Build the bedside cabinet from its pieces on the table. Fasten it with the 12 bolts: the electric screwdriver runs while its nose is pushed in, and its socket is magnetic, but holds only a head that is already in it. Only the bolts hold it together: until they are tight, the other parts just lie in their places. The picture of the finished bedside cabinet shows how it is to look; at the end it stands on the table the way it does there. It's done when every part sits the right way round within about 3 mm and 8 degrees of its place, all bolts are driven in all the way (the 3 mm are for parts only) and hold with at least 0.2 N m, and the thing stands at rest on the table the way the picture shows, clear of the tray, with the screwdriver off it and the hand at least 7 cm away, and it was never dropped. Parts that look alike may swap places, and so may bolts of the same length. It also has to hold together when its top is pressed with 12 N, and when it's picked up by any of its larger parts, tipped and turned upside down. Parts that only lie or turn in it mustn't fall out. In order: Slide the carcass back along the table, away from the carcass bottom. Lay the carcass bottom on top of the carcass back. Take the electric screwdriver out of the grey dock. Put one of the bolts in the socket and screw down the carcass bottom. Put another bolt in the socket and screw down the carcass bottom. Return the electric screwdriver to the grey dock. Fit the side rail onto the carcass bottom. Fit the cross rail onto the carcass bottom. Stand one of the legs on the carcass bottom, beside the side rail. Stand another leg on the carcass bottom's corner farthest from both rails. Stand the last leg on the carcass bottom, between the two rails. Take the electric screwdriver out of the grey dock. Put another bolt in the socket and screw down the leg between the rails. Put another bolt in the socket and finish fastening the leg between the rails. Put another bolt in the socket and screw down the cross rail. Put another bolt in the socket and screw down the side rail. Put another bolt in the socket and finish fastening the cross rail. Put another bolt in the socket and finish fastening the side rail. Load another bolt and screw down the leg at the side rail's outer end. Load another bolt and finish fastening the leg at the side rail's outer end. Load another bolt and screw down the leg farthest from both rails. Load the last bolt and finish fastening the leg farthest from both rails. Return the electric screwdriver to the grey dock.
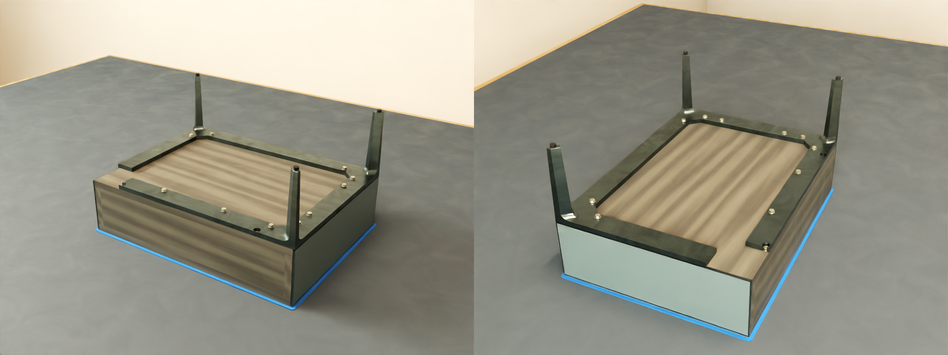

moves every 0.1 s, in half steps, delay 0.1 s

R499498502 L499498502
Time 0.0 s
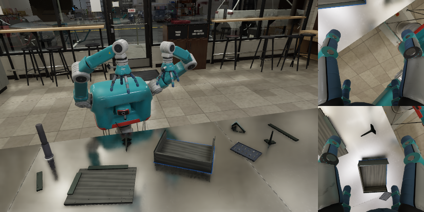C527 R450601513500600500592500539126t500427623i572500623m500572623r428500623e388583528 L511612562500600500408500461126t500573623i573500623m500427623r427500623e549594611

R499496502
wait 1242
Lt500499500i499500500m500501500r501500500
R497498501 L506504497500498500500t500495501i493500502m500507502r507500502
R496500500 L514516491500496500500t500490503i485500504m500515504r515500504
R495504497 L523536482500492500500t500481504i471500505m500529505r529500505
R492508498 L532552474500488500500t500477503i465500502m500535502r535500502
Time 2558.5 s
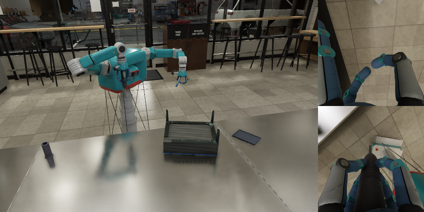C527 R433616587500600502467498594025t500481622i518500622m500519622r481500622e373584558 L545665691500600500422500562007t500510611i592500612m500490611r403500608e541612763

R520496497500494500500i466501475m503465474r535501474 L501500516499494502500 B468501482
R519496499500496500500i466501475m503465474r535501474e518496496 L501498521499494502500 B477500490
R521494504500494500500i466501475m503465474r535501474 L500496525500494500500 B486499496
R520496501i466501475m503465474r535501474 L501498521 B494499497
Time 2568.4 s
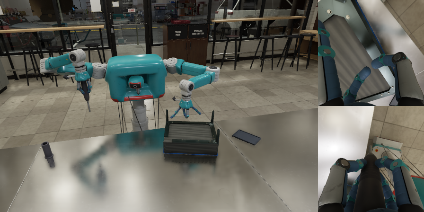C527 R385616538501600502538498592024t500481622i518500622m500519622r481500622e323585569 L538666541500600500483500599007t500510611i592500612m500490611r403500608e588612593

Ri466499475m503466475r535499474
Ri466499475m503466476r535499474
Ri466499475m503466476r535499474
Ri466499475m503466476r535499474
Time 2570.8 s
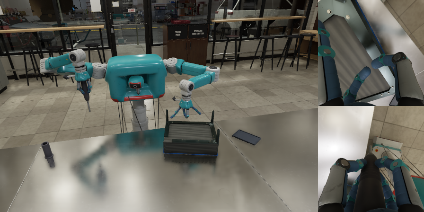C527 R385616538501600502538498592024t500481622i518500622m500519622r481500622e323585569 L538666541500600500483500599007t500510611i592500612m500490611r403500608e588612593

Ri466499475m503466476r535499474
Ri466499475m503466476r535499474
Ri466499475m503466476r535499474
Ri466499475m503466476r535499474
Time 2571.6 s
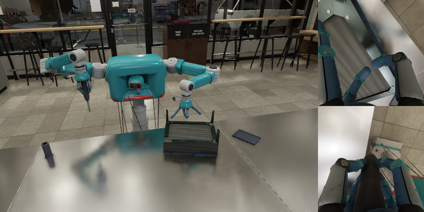C527 R385616538501600502538498592024t500481622i518500622m500519622r481500622e323585569 L538666541500600500483500599007t500510611i592500612m500490611r403500608e588612593

Ri466499475m503466476r535499474
Ri466499475m503466476r535499474
Ri466499475m503466476r535499474
Ri466499475m503466476r535499474
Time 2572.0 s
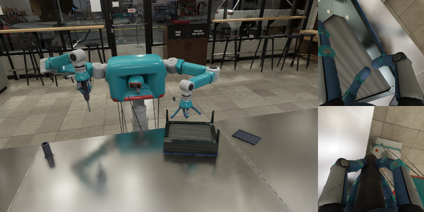C527 R385616538501600502538498592024t500481622i518500622m500519622r481500622e323585569 L538666541500600500483500599007t500510611i592500612m500490611r403500608e588612593

Ri466499475m503466476r535499474
Ri466499475m503466476r535499474
Ri466499475m503466476r535499474
Ri466499475m503466476r535499474
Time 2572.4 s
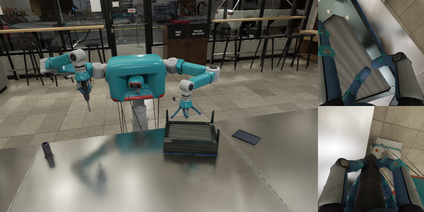C527 R385616538501600502538498592024t500481622i518500622m500519622r481500622e323585569 L538666541500600500483500599007t500510611i592500612m500490611r403500608e588612593

Ri466499475m503466476r535499474
Ri466498475m503466476r535499474
Ri466498475m503466476r535498474
Ri466498475m503466476r535498474
Ri466498475m503466476r535498474
Ri466498475m503466476r535498474
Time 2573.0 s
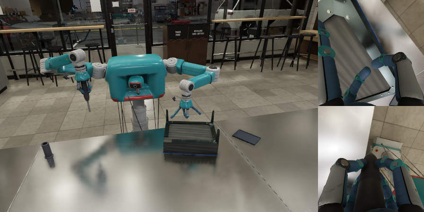C527 R385616538501600502538498592024t500481622i518500622m500519622r481500622e323585569 L538666541500600500483500599007t500510611i592500612m500490611r403500608e588612593

Ri466498475m503466476r535498474
Ri466498475m503466476r535498474
Ri466498475m503466476r535498474
Ri466498475m503466476r535498474
Ri466498475m503466476r535498474
Ri466498475m503466476r535498474
Ri466498475m503466476r535498474
Ri466498475m503466476r535498474
Ri466498475m503466476r535498474
Ri466498475m503466476r535498474
Ri466498475m503466476r535498474
Ri466498474m503466476r535498474
Ri466498474m503466476r535498474
Ri466498474m503466476r535498474
Ri466498474m503466476r535498474
Ri466498474m503466476r535498474
Ri466498474m503466476r535498474
Ri466498474m503466476r535498474
Ri466498474m503466476r535498474
Ri466498474m503466476r535498474
Ri466498474m503466476r535498474
Ri466498474m503466476r535498474
Ri466498474m503466476r535498474
Ri466498474m503466476r535498474
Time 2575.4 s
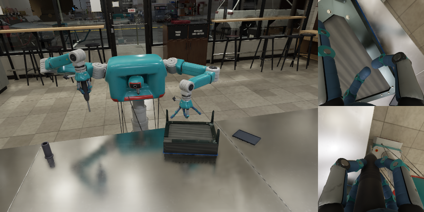C527 R385616538501600502538498592024t500481622i518500622m500519622r481500622e323585569 L538666541500600500483500599007t500510611i592500612m500490611r403500608e588612593

Ri466498474m503466476r535498474
Ri466498474m503466476r535498474
Ri466498474m503466476r535498474
Ri466498474m503466476r535498474
Ri466498474m503466476r535498474
Ri466498474m503466476r535498474
Ri466498474m503466476r535498474
Ri466498474m503466476r535498474
Ri466498474m503466476r535498474
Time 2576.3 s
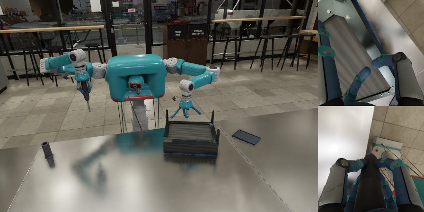C527 R385616538501600502538498592024t500481622i518500622m500519622r481500622e323585569 L538666541500600500483500599007t500510611i592500612m500490611r403500608e588612593

Ri466498474m503466476r535498474
Ri466498474m503466476r535498474
Ri466498474m503466476r535498474
Ri466498474m503466476r535498474
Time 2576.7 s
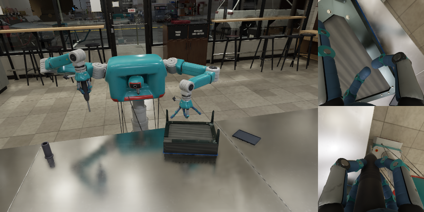C527 R385616538501600502538498592024t500481622i518500622m500519622r481500622e323585569 L538666541500600500483500599007t500510611i592500612m500490611r403500608e588612593

Ri466498474m503466476r535498474
Ri466498474m503466476r535498474
Ri466498474m503466476r535498474
Ri466498474m503466476r535498474
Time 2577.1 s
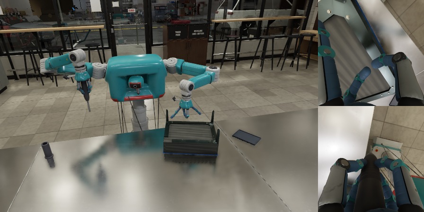C527 R385616538501600502538498592024t500481622i518500622m500519622r481500622e323585569 L538666541500600500483500599007t500510611i592500612m500490611r403500608e588612593

Ri466498474m503466476r535498474
Ri466498474m502466476r535498474
Ri466498474m502466476r535498474
Ri466498474m502466476r535498474
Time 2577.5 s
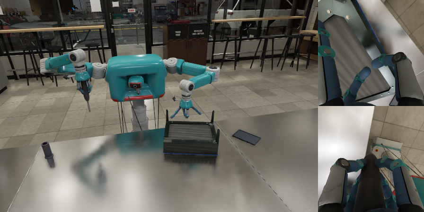C527 R385616538501600502538498592024t500481622i518500622m500519622r481500622e323585569 L538666541500600500483500599007t500510611i592500612m500490611r403500608e588612593

Ri466498474m502466476r535498474
Ri466498474m502466476r535498474
Ri466498474m502466476r535498474
Ri466498474m502466476r535498474
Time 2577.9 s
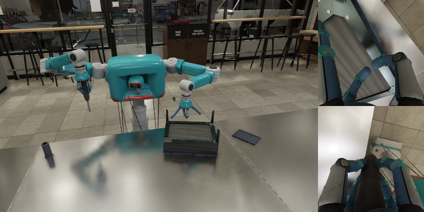C527 R385616538501600502538498592024t500481622i518500622m500519622r481500622e323585569 L538666541500600500483500599007t500510611i592500612m500490611r403500608e588612593

Ri466498474m502466476r535498474
Ri466498474m502467476r535498474
Ri466498474m502467476r535498474
Ri466498474m502467476r535498474
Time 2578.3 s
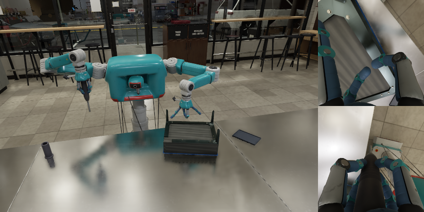C527 R385616538501600502538498592024t500481622i518500622m500519622r481500622e323585569 L538666541500600500483500599007t500510611i592500612m500490611r403500608e588612593

Ri466498474m502467476r535498474
Ri466498474m502467476r535498474
Ri466498474m502467476r535498474
Ri466498474m502467476r535498474
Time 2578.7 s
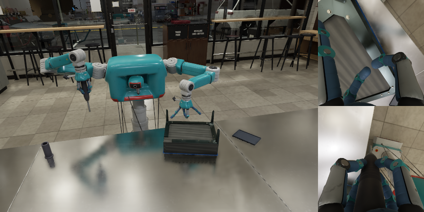C527 R385616538501600502538498592024t500481622i518500622m500519622r481500622e323585569 L538666541500600500483500599007t500510611i592500612m500490611r403500608e588612593

Ri466498474m502467476r535498474
Ri466498474m502467477r535498474
Ri466498474m502467477r535498474
Ri466498474m502467477r535498474
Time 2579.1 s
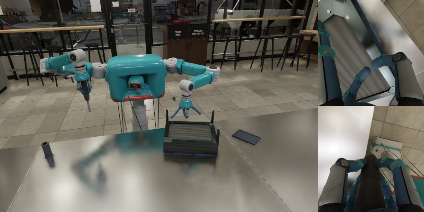C527 R385616538501600502538498592024t500481622i518500622m500519622r481500622e323585569 L538666541500600500483500599007t500510611i592500612m500490611r403500608e588612593

Ri466498474m502467476r535498474
Ri466498474m502467477r535498474
Ri466498474m502467477r535498474
Ri466498474m502467477r535498474
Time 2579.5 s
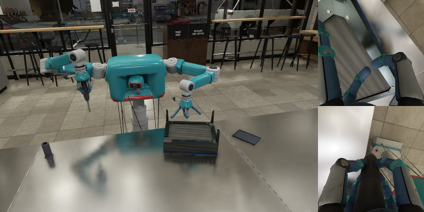C527 R385616538501600502538498592024t500481622i518500622m500519622r481500622e323585569 L538666541500600500483500599007t500510611i592500612m500490611r403500608e588612593

Ri466498474m502467477r535498474
Ri466498474m502467477r535498474
Ri466498474m502467477r535498474
Ri466498474m502467477r535498474
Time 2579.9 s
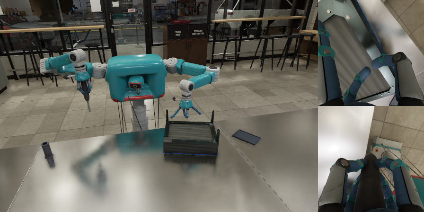C527 R385616538501600502538498592024t500481622i518500622m500519622r481500622e323585569 L538666541500600500483500599007t500510611i592500612m500490611r403500608e588612593

Ri466498474m502467477r535498474
Ri466498474m502467477r535498474
Ri466497474m502467477r535498474
Ri466497474m502467477r535498474
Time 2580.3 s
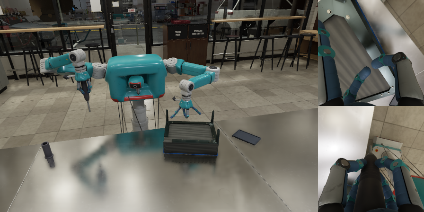C527 R385616538501600502538498592024t500481622i518500622m500519622r481500622e323585569 L538666541500600500483500599007t500510611i592500612m500490611r403500608e588612593

Ri466497474m502467477r535497474
Ri466497474m502467477r535497474
Ri466497474m502467477r535497474
Ri466497474m502467477r535497474
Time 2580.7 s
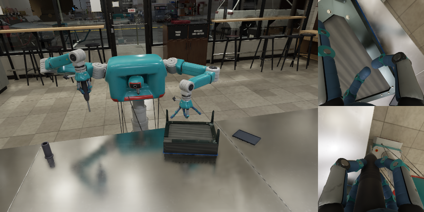C527 R385616538501600502538498592024t500481622i518500622m500519622r481500622e323585569 L538666541500600500483500599007t500510611i592500612m500490611r403500608e588612593

Ri466497474m502467477r535497474
Ri466497474m502467477r535497474
Ri466497474m502467477r535497474
Ri466497474m502467477r535497474
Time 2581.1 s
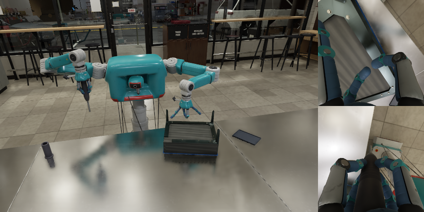C527 R385616538501600502538498592024t500481622i518500622m500519622r481500622e323585569 L538666541500600500483500599007t500510611i592500612m500490611r403500608e588612593

Ri466497474m502467477r535497474
Ri466497474m502467477r535497474
Ri466497474m502467477r535497474
Ri466497474m502467477r535497474
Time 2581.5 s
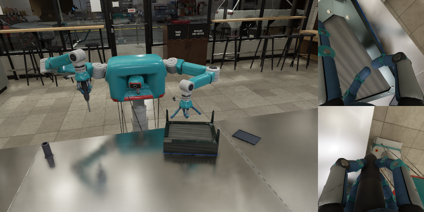C527 R385616538501600502538498592024t500481622i518500622m500519622r481500622e323585569 L538666541500600500483500599007t500510611i592500612m500490611r403500608e588612593

Ri466497474m502467477r535497474
R499486502i465497474m502467477r535497474
R499476502i465497474m502467477r535497474
R493468496i465497474m502467477r535497474
